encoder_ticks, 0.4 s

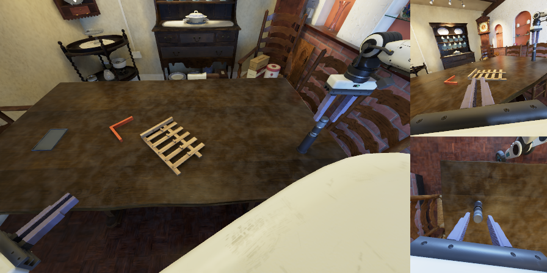R joints 76 97 -79 75 -88 88 -168, 304 -684 212, 0 -1 -100, 56 83 -1, 52. L joints -9 45 -6 96 -47 46 -96, 474 218 161, 57 -81 -11, -82 -58 0, 12. Torso joints 408. Base. Head -30 48. Camera 138 -39 615, 58 -33 -74, -50 -87 0
2910,3148,1154,2896,1046,3048,138,52,1942,2560,1979,3143,1514,2568,952,12,408,0,0,2048,1707,2593

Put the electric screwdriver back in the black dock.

2945,3159,1254,2989,1024,3182,221,52,1942,2560,1979,3143,1514,2568,952,12,408,0,0,2048,1707,2593
